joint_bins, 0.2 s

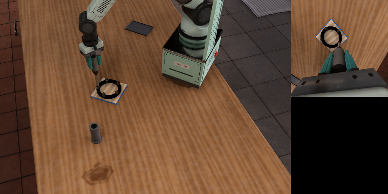R joints -51 40 -10 103 11 38 61, 353 310 940, 0 0 -100, 44 90 0, 34. Camera -339 1163 1928, 30 -59 -75, -89 -45 0

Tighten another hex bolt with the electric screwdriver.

128 129 128 128 128 127 128 0
